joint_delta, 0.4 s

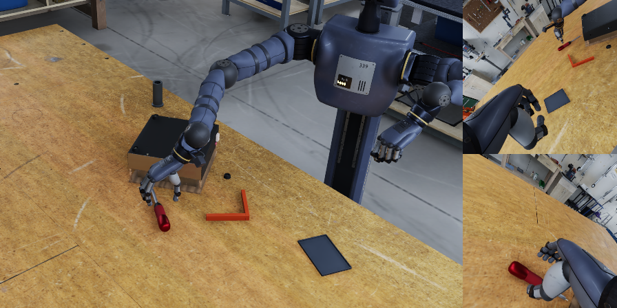R joints 82 28 -92 45 54 -65 75, 756 -348 89, 3 3 -100, 69 -73 0, 61, tips 15 9 124, 21 85 125, 4 85 125, -13 86 122, -28 88 109. L joints 130 61 -120 114 102 -51 12, 508 212 279, 0 0 -100, -79 61 0, 2, tips 18 -34 106, 18 -60 108, 7 -43 75, -10 -40 66, -21 -39 59. Torso joints 633. Base. Camera 1912 376 1152, -76 -34 -55, -44 89 6

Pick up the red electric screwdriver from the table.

R478489502478492524501500t500500500i500500500m500500500r500500500l500500500 Lt500500500i500500500m500500500r499500499l500500499 B500500500
